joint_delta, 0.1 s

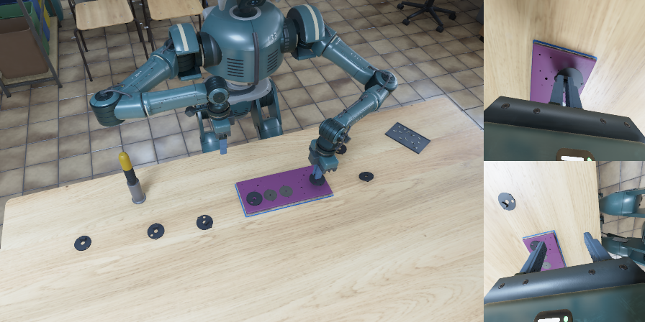R joints 90 53 -83 138 -85 94 -2, 300 -168 180, 1 0 -100, -100 5 -1, 72. L joints 68 37 -78 103 74 -90 -26, 439 131 64, -1 -4 -100, 100 -1 -1, 7. Torso joints 344. Base. Camera 1074 -352 1031, -61 20 -77, 31 95 1

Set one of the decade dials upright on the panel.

R500499501499503500499500 L496488482489477497490493 B500500500
